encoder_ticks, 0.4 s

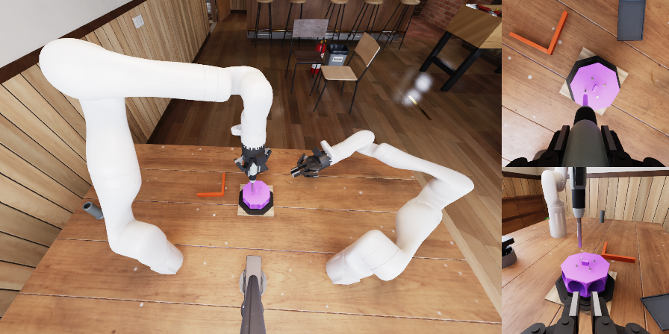R joints -54 95 -89 100 26 65 81, 416 -175 160, -32 89 -33, 94 34 0, 12. L joints 10 26 -57 91 22 75 -100, 329 17 282, 0 0 -100, 50 -87 0, 34. Camera -85 4 819, 62 3 -79, 5 -100 0
1437,3125,1036,3186,2348,2793,2969,12,2166,2338,1398,3086,2296,2906,905,34

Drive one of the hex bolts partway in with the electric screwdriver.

1437,3126,1036,3186,2348,2793,2969,12,2166,2342,1400,3091,2298,2898,905,24
